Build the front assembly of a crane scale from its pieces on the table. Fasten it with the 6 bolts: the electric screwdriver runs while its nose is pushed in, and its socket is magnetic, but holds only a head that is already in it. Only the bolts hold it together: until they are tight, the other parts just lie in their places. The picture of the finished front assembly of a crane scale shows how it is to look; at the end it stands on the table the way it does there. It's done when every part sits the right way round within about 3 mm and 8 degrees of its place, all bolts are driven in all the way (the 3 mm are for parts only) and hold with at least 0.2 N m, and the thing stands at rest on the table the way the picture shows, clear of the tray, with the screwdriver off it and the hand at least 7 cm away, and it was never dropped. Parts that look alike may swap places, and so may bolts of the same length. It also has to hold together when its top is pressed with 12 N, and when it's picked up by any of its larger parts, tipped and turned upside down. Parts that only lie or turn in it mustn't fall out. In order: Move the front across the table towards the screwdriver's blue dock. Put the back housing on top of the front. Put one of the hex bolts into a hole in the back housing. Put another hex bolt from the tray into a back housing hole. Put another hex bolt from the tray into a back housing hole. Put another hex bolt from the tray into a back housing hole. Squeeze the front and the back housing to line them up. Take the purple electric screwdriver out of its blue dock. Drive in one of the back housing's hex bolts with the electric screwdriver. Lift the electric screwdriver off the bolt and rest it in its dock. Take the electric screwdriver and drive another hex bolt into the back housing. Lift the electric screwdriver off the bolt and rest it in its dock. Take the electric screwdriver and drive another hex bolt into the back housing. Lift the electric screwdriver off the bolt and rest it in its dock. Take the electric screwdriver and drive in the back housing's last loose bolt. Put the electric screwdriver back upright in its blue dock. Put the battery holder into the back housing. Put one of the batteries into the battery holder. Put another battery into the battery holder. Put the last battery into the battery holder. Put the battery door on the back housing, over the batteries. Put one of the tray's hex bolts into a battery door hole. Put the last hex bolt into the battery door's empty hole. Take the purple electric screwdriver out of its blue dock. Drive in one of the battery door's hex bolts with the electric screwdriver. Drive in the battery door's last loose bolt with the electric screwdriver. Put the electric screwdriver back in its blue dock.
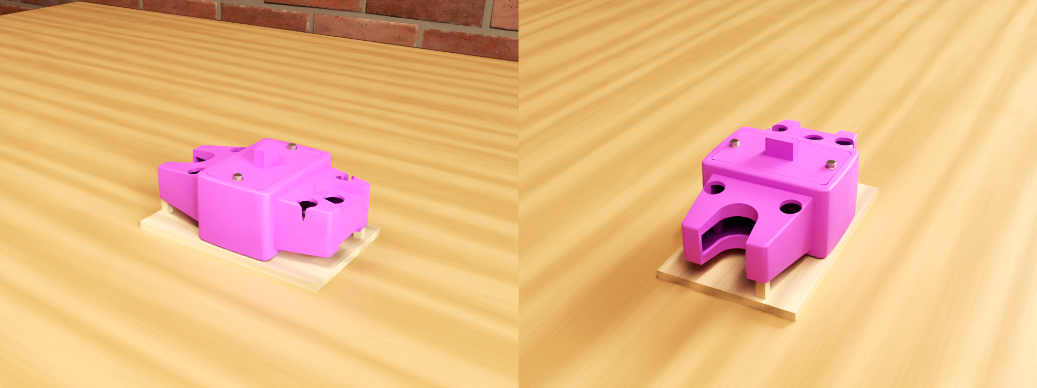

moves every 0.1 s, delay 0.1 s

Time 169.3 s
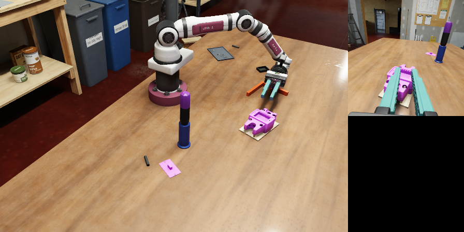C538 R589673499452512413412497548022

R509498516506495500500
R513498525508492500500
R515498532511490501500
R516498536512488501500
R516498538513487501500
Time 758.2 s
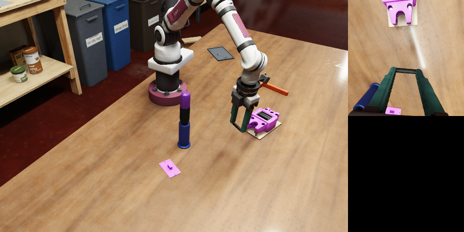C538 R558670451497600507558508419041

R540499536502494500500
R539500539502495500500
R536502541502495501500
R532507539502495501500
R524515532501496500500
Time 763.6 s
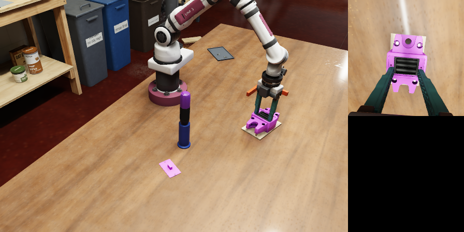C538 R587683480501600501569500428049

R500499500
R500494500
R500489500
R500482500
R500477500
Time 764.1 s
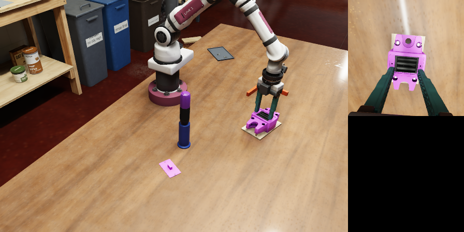C538 R586680480501600500569500428049

R500480500
R500486500
R500492500
hold
hold
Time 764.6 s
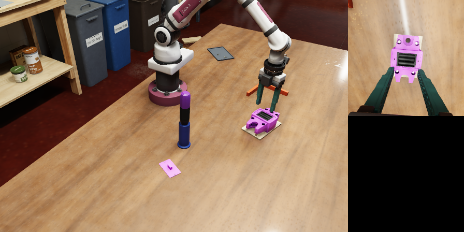C538 R586672480501600500569500428049

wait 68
R500500500500500500503
R497499498500499500500
R492498495500496500496
R484497490501493500500
R476496485502489501489
R469495481502486501500
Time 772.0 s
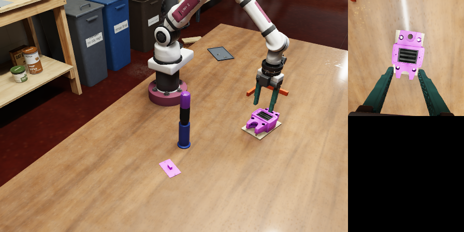C538 R583671477501600501573500432046

R464495479502484502497
R462496476502482502500
R461497475502482502496
R461497476502482501500
R461498476503482501496
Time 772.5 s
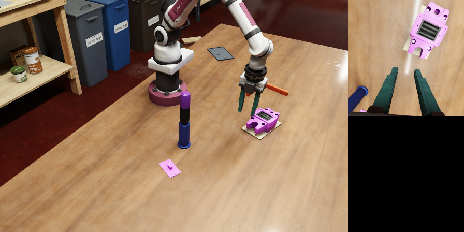C538 R563669465499600506591504459034

R461500476503482502500
R461501476502482502497
R460502476502482501500
R460502475503482501497
R460503475503482501500
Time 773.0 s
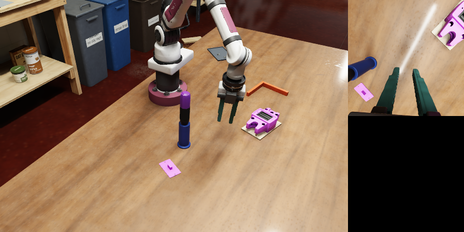C538 R545669455496599510599505488027

R460505476503482501500
R460506475503483500500
R461506475503483500500
R461507476503482500500
R461509475503482500500
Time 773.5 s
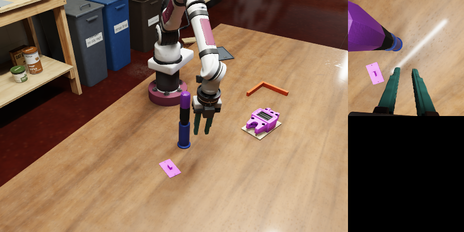C538 R525672443493599516598503520024

R460511475503482500500
R461512475503482500500
R466518479502485500500
R474526484501489500500
R484526491501493500500
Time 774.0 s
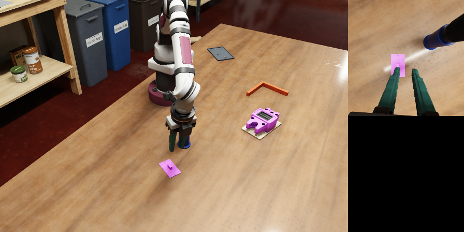C538 R505678432490598520587499549024

R493520495
R498512498
hold
R500501500499499500500
hold
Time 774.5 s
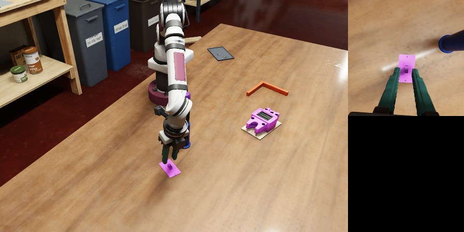C538 R501687429489597520584498554024

hold
hold
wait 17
R500502500
R501507500
R501512500
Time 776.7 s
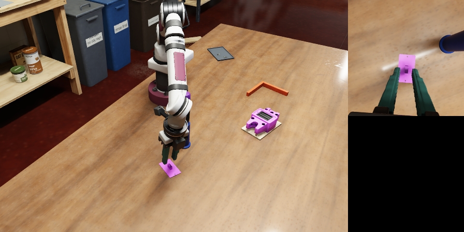C538 R501688429489597519583499555024

R501514500
R500514500
R500512500
R500509501
R500505500
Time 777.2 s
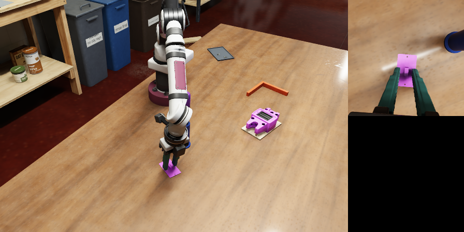C538 R501694429489597520583498555024

hold
R500500500
R500500500500500500476
hold
hold
hold
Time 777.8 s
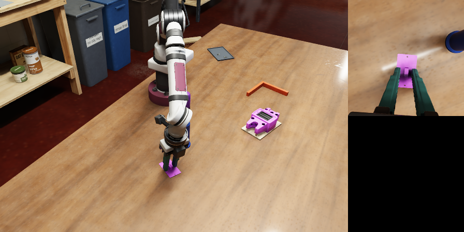C538 R501695429489597520583499555016

hold
hold
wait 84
R500499500
R501495500
R502488500
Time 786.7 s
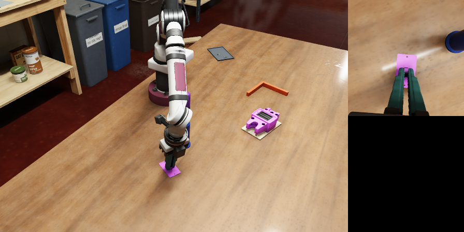C538 R501695429489597520583499555007

R511482501500499500500
R522478502
R534478504500499500500
R543481507500498500500
R547484510500498499500
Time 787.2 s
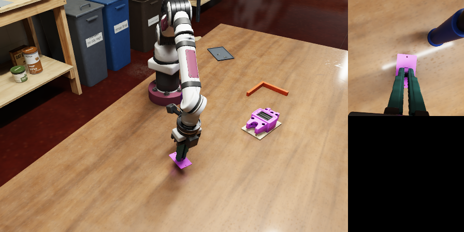C538 R512685430488598518582500557007

R548484511500498499500
R548485514500498499500
R548486517500498499500
R547487520500498499500
R546488522500498499500
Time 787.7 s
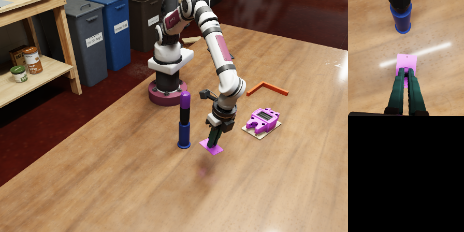C538 R538677438487598517580500560007

R545490524500497499500
R544491526501497499500
R543492528501498499500
R542492530501498499500
R540494533501498499500
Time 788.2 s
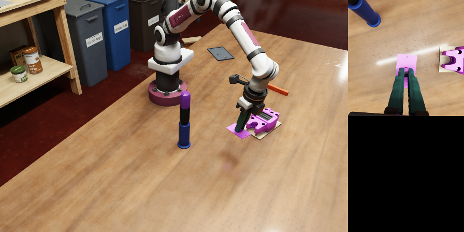C538 R561671451486598516577501564007

R539496536501498500500
R538497538501498500500
R536497539501498500500
R533498541501498499500
R531501542501498499500
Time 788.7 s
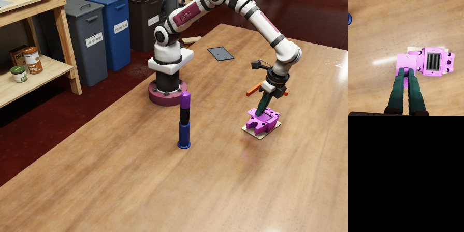C538 R581669470485598515574501567007

R525509537501498500500
R517518528501498500500
R510521517
R505518507
R501512502
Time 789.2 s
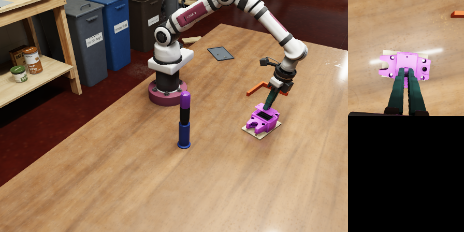C538 R591676485484598515572501569007

hold
hold
hold
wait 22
R500501500499500500500
R500503499498500501500
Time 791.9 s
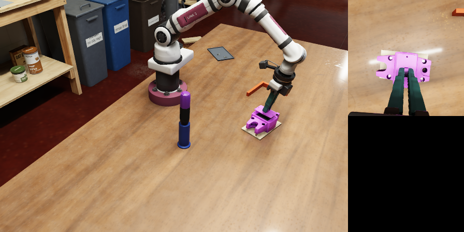C538 R591678485485598515572500569007

R500504499497500501500
R500505498496500501500
R500505498496500501500
R500504499496500501500
R499503500
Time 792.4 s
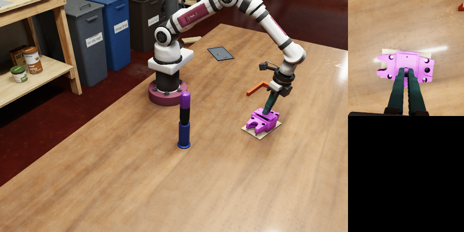C538 R591680484483598510572506569007

R499503500
R500503500
R500502500
R500501500
R500501500
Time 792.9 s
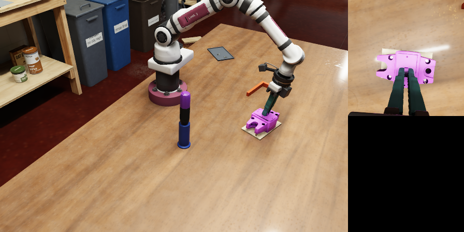C538 R591682484483598508572507569007

R500501501
R500501502
R500501503
R500501503501500499500
R500502502502500499500
R500502502503500499500
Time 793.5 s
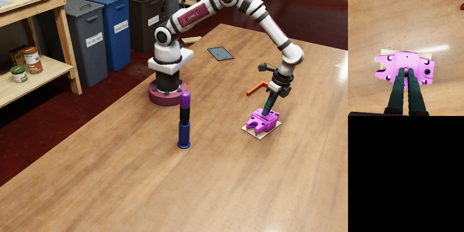C538 R591682485483598509572506569007

R500503502504500499500
R500503501505501499500
R500503501
R500502501501500499500
R500502501
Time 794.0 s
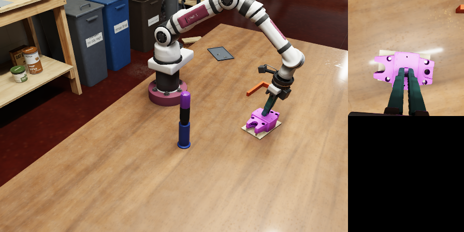C538 R591683485484598515572501569007

hold
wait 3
R500502501500500500514
hold
hold
hold
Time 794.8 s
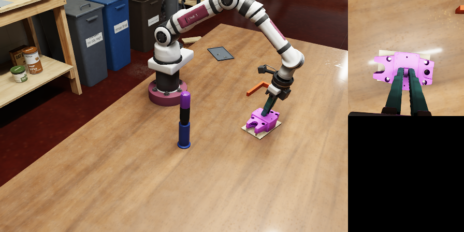C538 R591683486485598516572500569017

hold
R500497500
R500492500
R501486500
R501482500
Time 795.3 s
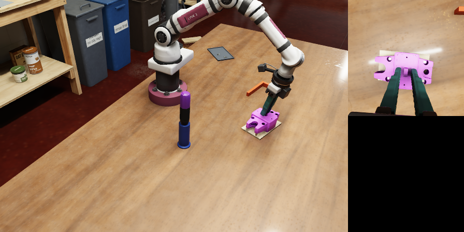C538 R591681486485598516572500569021

R500483500
R500487500
R500493500
hold
hold
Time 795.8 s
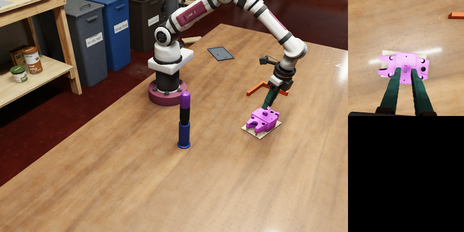C538 R591674486485598516572500569021

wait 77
R501499502
R505499508499498500500
R510498517499494500500
R515497527499491499500
R519497535500489498500
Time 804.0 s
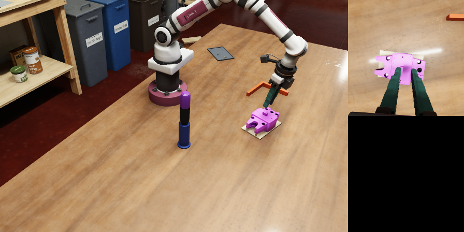C538 R593674489484598514570501572021

R520497543500487498500
R519497548499486498500
R517497550499485498500
R515497552500485498500
R513498553501485498500
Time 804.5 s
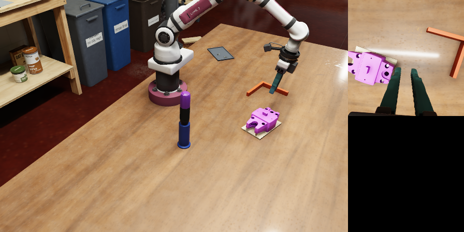C538 R603672512484598508551501586021

R510498553501486498500
R508499553500486498500
R505500554500486498500
R501501554501485498500
R498501554501485498500
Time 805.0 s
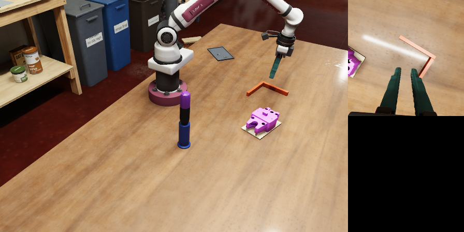C538 R608671541486599503526501597021

R496501554501486498500
R494501553501486498504
R491502553501486498500
R488503553501486498500
R485504552501486499497
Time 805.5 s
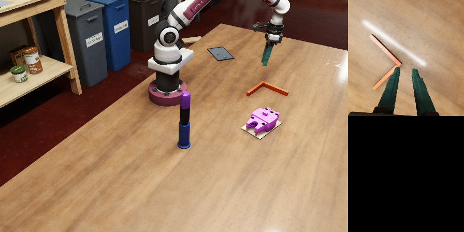C538 R605672570489599499500501600025

R482505551502486499500
R480505551502486498500
R477505550502486498507
R474505549502486499500
R472506547502486499500
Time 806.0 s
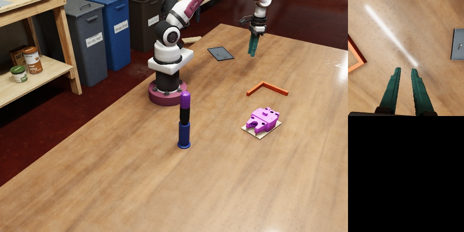C538 R595674597493600498474501596022

R471507545501486498500
R468507543501486499500
R466507542502486499500
R464508540502486499500
R462509538502486499500
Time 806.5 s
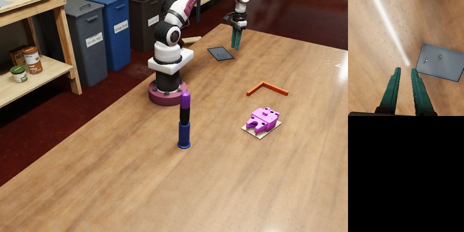C538 R578677621497600497450501587022

R464513533502487499500
R471521525502490500500
R479525516502494500500
R489522508501497500500
R497515503
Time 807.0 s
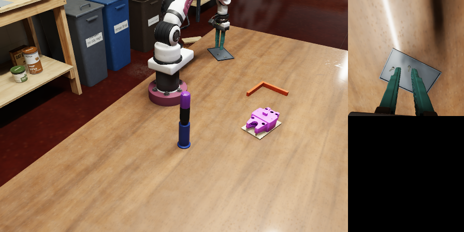C538 R562686636499600498434501575022

R500507501
R500502500
hold
hold
hold
hold
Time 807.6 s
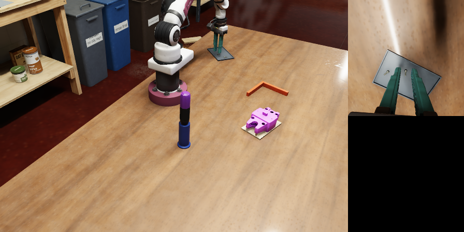C538 R561690637499600499433500574022

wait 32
R500501500500500500491
R500504500
R501507500
R501508500
R500508500
R500507500
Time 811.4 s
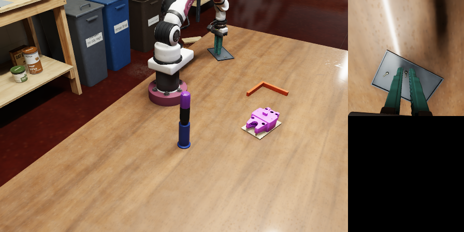C538 R561693637499600499433500574013

R500506501
R500505500
R500505500
hold
hold
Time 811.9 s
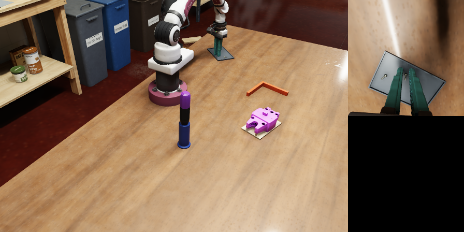C538 R561696637499600499433500574012

hold
hold
hold
hold
hold
hold
hold
hold
hold
hold
hold
hold
hold
hold
hold
hold
hold
R500502500500500500487
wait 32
R500497499
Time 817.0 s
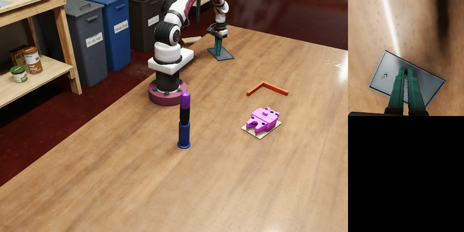C538 R561695637499600499433500574006

R501490498
R504481491498499500500
R509474481495497500500
R514476468491496500500
R519483456487495500500
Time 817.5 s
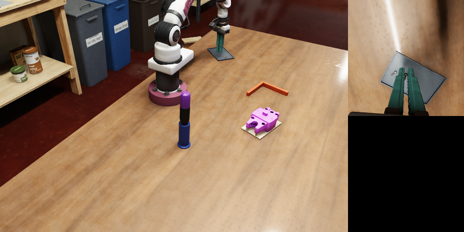C538 R564687632499600495431503572006

R520488449485494501500
R520490447485494501500
R518491447484494502500
R517490446484494502500
R517490446484495502500
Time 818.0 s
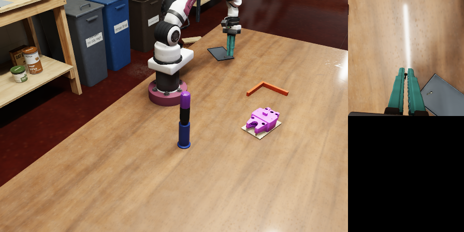C538 R573682605498596471423517562006

R516490445484495503500
R514491444484495504500
R512491445484494504500
R511491445484494505500
R510491445484495506500
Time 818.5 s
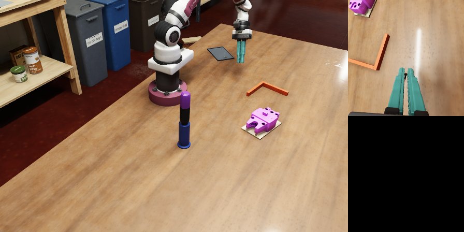C538 R580677576496585447416526548006

R509491445484495506500
R508491444484495507500
R507492444484495508500
R505492444484495508500
R504492445483495508500
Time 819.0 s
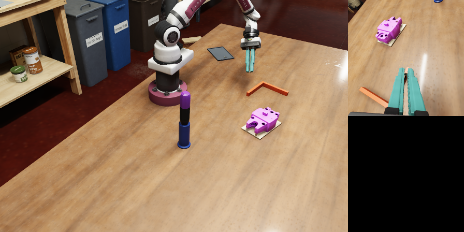C538 R584673546491567426409525534006

R503493445483496509500
R501494446484496510500
R501495448485496511500
R500496450485496511500
R499497451485496511500
